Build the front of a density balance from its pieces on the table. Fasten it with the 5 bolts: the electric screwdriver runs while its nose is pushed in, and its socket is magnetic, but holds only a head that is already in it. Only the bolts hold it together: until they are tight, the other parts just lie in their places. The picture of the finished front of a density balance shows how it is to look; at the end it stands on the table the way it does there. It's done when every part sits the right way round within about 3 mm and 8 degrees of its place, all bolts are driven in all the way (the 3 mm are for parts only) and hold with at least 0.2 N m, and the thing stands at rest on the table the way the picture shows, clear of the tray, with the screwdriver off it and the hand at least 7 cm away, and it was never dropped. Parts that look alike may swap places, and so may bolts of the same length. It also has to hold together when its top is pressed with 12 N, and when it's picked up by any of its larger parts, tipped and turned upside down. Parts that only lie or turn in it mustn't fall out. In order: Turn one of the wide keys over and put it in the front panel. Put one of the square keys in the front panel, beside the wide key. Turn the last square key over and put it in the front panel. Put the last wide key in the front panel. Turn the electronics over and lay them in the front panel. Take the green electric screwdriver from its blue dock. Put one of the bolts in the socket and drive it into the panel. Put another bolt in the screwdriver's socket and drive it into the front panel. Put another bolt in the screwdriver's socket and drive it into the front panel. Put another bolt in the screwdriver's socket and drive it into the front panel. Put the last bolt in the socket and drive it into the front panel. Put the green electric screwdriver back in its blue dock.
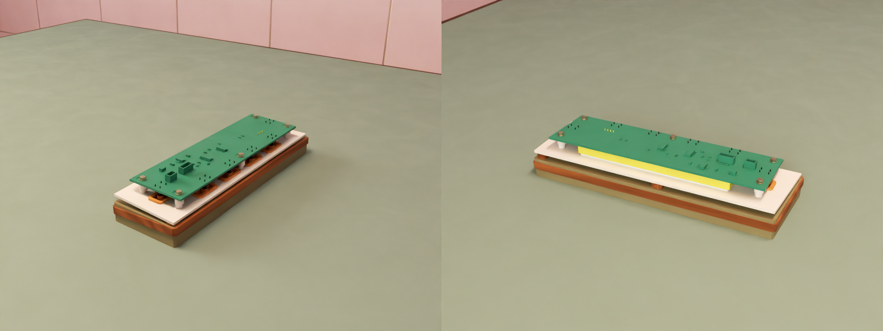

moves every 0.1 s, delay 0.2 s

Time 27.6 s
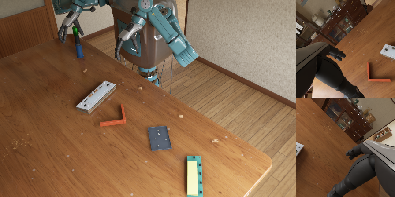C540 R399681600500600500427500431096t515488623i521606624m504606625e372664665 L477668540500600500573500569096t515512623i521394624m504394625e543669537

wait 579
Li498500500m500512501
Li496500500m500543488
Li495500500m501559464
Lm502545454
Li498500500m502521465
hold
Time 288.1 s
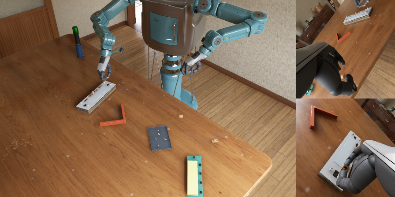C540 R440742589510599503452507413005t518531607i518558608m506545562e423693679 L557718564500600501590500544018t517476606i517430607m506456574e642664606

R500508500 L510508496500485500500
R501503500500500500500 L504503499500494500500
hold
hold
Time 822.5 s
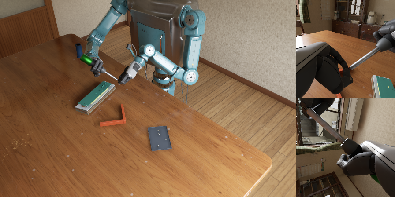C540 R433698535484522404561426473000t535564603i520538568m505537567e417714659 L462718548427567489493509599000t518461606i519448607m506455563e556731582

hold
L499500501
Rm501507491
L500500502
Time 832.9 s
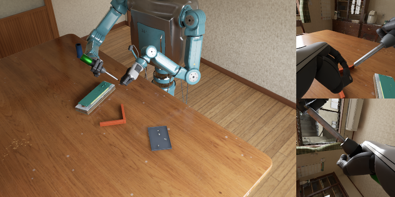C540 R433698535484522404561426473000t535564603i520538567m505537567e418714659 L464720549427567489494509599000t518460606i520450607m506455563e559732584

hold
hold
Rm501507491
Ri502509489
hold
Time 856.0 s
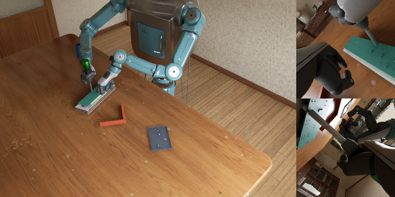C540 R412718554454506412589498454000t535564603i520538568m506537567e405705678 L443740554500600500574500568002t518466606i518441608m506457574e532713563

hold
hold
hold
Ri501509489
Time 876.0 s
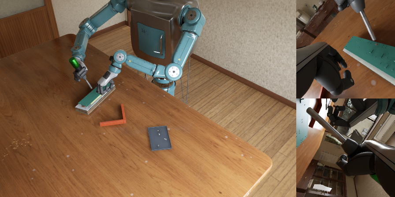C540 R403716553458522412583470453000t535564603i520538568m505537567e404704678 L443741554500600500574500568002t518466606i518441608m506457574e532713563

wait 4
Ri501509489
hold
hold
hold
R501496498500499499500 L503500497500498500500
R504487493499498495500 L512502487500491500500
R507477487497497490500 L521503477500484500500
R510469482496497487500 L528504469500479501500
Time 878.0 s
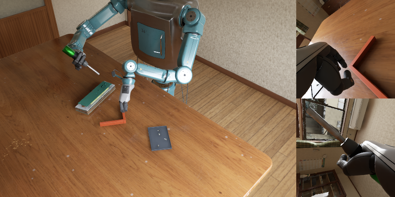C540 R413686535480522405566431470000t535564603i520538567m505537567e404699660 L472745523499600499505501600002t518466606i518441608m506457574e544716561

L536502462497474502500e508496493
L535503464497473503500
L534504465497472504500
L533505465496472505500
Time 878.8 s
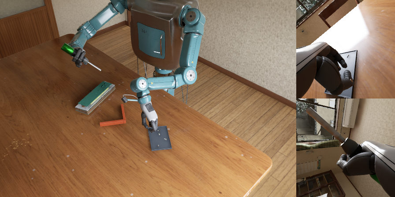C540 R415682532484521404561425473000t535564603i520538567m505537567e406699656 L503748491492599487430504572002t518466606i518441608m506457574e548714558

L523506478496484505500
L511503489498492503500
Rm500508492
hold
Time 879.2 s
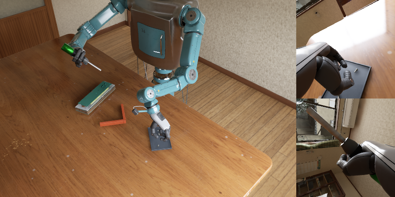C540 R414682532483521404561425473000t535564603i520538567m506537567e406699656 L514751480488597479413500549002t518466606i518440608m506457574e549711555

L500500501
hold
hold
hold
hold
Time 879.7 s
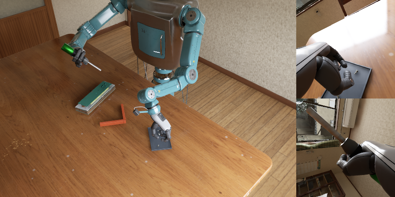C540 R415682532483521404561425473000t535564603i520538567m506537567e406699656 L514751480488597479413500549002t518466606i518440608m506457574e549711555

hold
hold
Rm499508492
Ri500510490
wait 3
Rm501507491
Ri502509489
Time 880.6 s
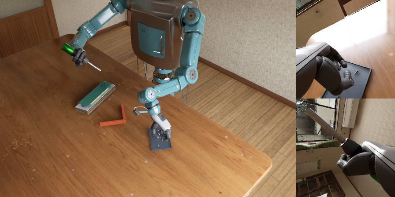C540 R414682532483521404561425473000t535564603i519538568m505538567e406699656 L514751480488597479413500549002t518466606i518440608m506457574e549711555

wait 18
Ri502509489
hold
hold
hold
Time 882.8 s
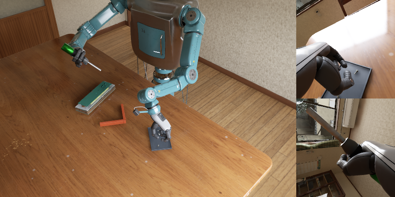C540 R414682532483521404561425473000t535564603i520538568m506537567e406699656 L514751480488597479413500549002t518466606i518440608m506457574e549711555

hold
Ri501509489
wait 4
L500501499500499500500
L498505497500498500500
L496509495500498500500
L496511495499498500500
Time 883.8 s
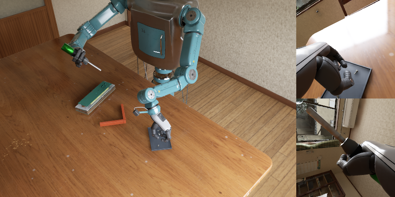C540 R415682532483521404561425473000t535564603i520538567m506537567e406699656 L514752479488597479412500548002t518466606i518440608m506457574e549711555

L497510496499498500500
L498509498
Rm499508492 L499507499
L500506500
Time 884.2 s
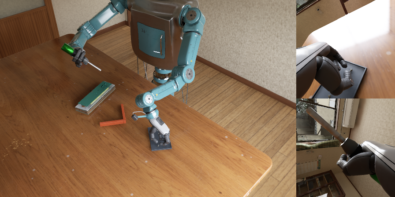C540 R415682532483521404561425473000t535564603i520538567m506537567e406699656 L513756477489597478411500546002t518466606i518440608m506457574e545710554

L500504500
L500502500
hold
hold
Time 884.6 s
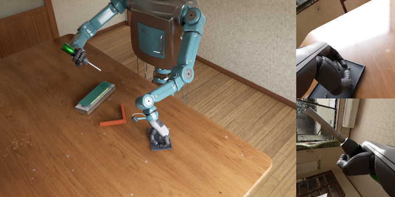C540 R415682532483521404561425473000t535564603i520538567m505537567e406699656 L513759477489597478411500546002t518466606i518440608m506457574e544710555

Rm501508492
hold
Ri501509489
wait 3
L500501500
L500502500
Rm500507491 L500503500
L500503501
L500504501
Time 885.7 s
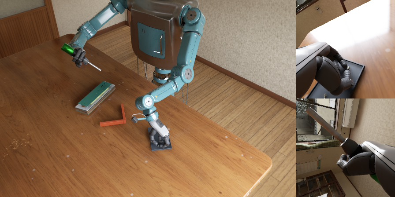C540 R415682532483521404561425473000t535564603i520538568m506538567e406699656 L513759477489597478411500546002t518466606i518441608m506457574e544710555

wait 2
Lt499501501
hold
Lt500498501i500503501
Lt500496501i500504501
Li500505501
Rm500508492 Li501505500
Li501505500
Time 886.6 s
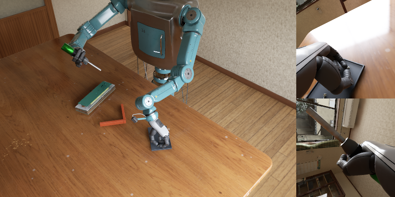C540 R415682533483521404561425473000t535564603i520538567m505537567e406699656 L512759477489597478411500546000t518463606i519443608m506457574e543710555

Lt499499500
Lt500501500i500501500
Lt500499499i500503499m500500498e490506508
Lt500498498i500504498m500500497
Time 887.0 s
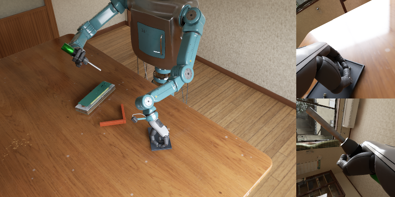C540 R415682533483521404561425473000t535564603i520538567m505537567e406699656 L512759477489597478411500546000t518461606i519448608m506457574e543710555

L500503501i500503498m500500497
Lt500497499m500500497
Lm500500497
Lm500500497
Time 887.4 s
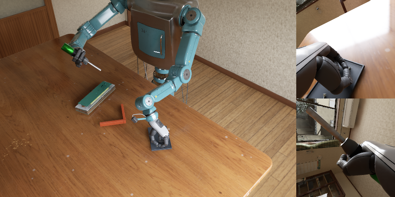C540 R415682533483521404561425473000t535564603i520538567m505537567e406699656 L512759477489597478411500546000t518462605i519449607m506456571e541711557

Li501503499m500500497
Lm500500497
Lm500500497
Lm500500497
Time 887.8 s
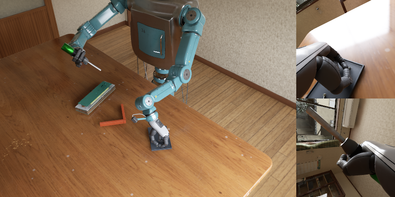C540 R415682533483521404561425473000t535564603i520538567m505537567e406699656 L512759477489597478411500546000t518461605i519448607m507456568e541711557

Lm500500497
Lm500499498
hold
Lm500499499
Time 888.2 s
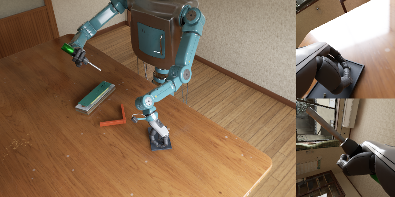C540 R415682533483521404561425473000t535564603i520538567m505537567e406699656 L512759477489597478411500546000t518461606i520449607m507456564e541711557

hold
Ri501509490
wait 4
L501502501
R500499501501500501500 L501500501
L500495501
R500498502500501501500 L500490502
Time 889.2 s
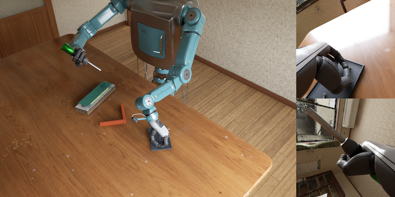C540 R415682533483521404561425473000t535564603i520538568m505537567e406699656 L512759477489597478411500546000t518461606i520449607m507455563e541711557

R500498502 L497485506499502501500t501496498i500504498
L493483513498505503500
L487481519497509505500
L482482525497513506500
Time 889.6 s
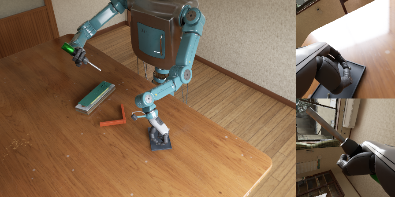C540 R414681533482520404562426473000t535564603i520538568m505537567e406699656 L512756478488597478412500547000t518461606i520449608m507455563e542712557

L478484530496515508500
R500500500501500500500 L476485533496516509500
L476484535496516509500e515515516
Rm500507491 L477482535495516508500
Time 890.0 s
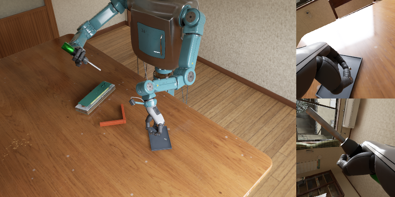C540 R414681533482520404562426473000t535564603i520538568m505537567e406699656 L504748488475594476421495562000t518462606i519449608m507455563e549720564

L478482534495516508500
L478483534496516509500
L478483535496516509500
Ri502509489 L477484534496516509500e511506510
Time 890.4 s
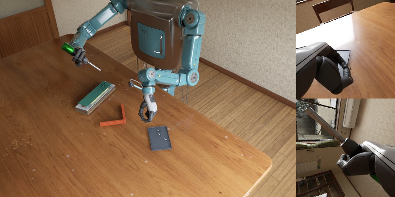C540 R414682533482520404562426473000t535564603i520538568m505537567e406699656 L493740503458588477439492579000t518462606i519449608m507455563e554725571

L476484533495516509500
L477483532495516509500t500496498
L477483533496517509500
L476483533496517508500
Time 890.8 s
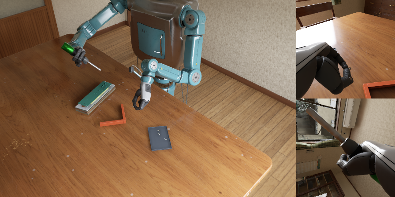C540 R414681533482520404562426473000t535564603i520538567m505537567e406699656 L482732518443580483461492592000t518462606i519449608m507455563e558728576

L475483532495516509500e503502504
L475483533495516509500
L478485530496515508500
L482487526497513507500
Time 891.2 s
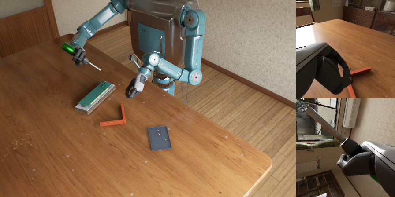C540 R414682533482520404562426473000t535564603i520538567m505537567e406699656 L471725532430571493485495599000t518462606i519449608m507455563e560730579

L488491518498509505500
Ri501509490 L494496508
hold
hold
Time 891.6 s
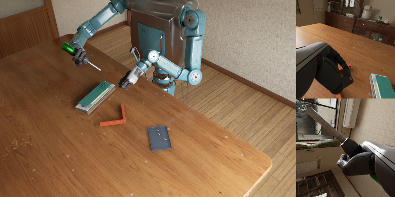C540 R414682533482520404562426473000t535564603i520538567m505537567e406699656 L463719544423564503503500600000t518462606i519449608m507455563e560731581

hold
Rm501508492
hold
hold
Rm500508492
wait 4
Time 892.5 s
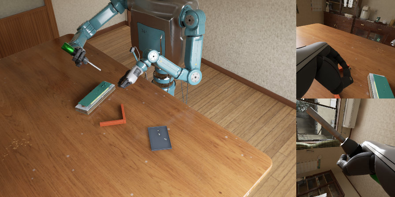C540 R414682533482520404562426473000t535564603i520538568m506537567e406699656 L462719544423564503504500600000t518462606i519449608m507455563e560731581

Ri501509489
hold
hold
hold
hold
Rm499508492
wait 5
Rm501507491
hold
R506503501 L501500500497498500500
R516511502 L501500500493495500500
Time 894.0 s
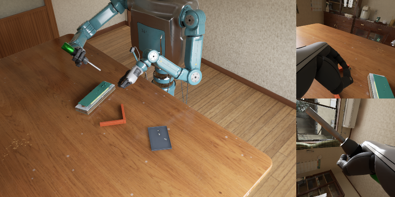C540 R414682533482520404562426473000t535564603i520538568m505538567e406699656 L462719544423564503504500600000t518462606i519449608m507455563e560731581

R526520503 L501500501490492501500
R531526503 L501499500488490501500e498504514
R531527503 L501500501486489500500e498503511
R527523502 L500500501485488500500e498501505
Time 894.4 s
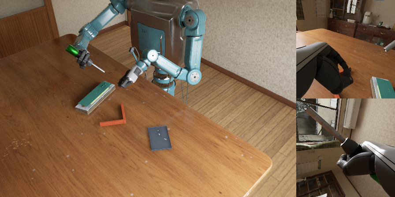C540 R420686534482520404562426473000t535564603i520538567m506537567e409704657 L463719543423563493497508600000t518462606i519449608m507455563e559732584

R521518501 L500500501486489501500e498501503
R514511500 L500499500488491501500
R508506500m500508492 L501500500492493500500
L500500500496497500500
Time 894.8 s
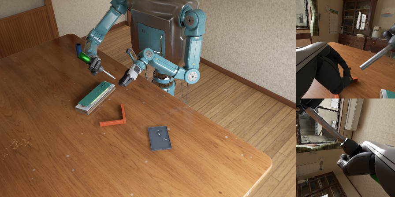C540 R432696535482520404562426473000t535564603i520538567m506537567e417713658 L463718543426559467481529594000t518462606i519449608m507455563e559733587

L500500500
L500500500500500500500
hold
hold
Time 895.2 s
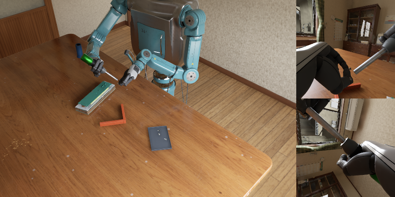C540 R434698535482520404562426473000t535564603i520538567m506537567e419715658 L463718542428556459476536590000t518462606i519449608m507455563e558733588

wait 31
Ri501510490
Rm499508492
hold
hold
hold
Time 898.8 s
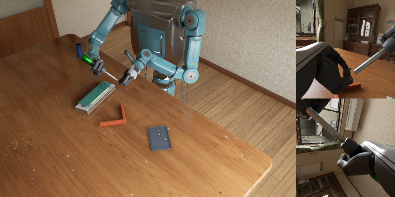C540 R434698535482520404562426473000t535564603i520538568m505538567e419715658 L463718542428556459476536590000t518462606i519449608m507455563e557733589

hold
Rm501507491
hold
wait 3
Ri502509489
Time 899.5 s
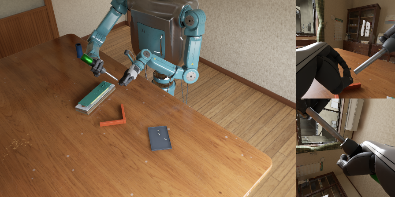C540 R434698535482520404562426473000t535564603i520538568m505537567e419715658 L463718542428556459476536590000t518462606i519449608m507455563e557733589

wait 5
Rm500508492
hold
Ri501509489 L501500501
L501501506500499502500e502500499
L501502510500498503500e502500499
L500502511500498503500e501500500
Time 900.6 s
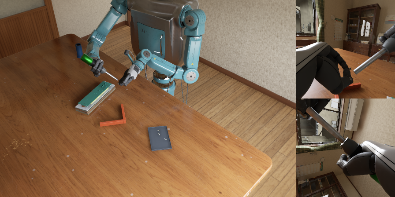C540 R434698535482520404562426473000t535564603i520538567m506537567e419715658 L463718542428556459476535590000t518462606i519449608m507455563e558733589

L500501510500498502500
L500500507
L499500504500500501500e499500499
L499499502
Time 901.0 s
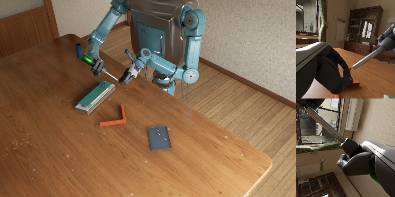C540 R434698535482520404562426473000t535564603i520538567m505537567e419714658 L463719547427553456472535589000t518462606i519449608m507455563e558733589

hold
hold
hold
hold
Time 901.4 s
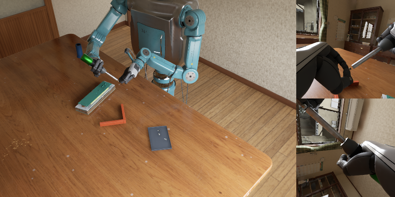C540 R434698535482520404562426473000t535564603i520538567m505537567e419715658 L463718548427552456471534589000t518462606i519449608m507455563e558733589

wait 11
Ri501509490
hold
hold
hold
hold
hold
hold
hold
L499499500500499500500
L498498500
L497498500
L498498500
hold
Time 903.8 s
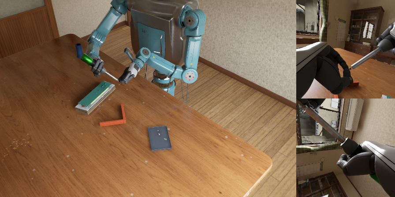C540 R434698535482520404562426473000t535564603i520538568m505537567e419715658 L463718548427552456471534589000t518462606i519449608m507455563e557733589

hold
L500500500
hold
L500500501
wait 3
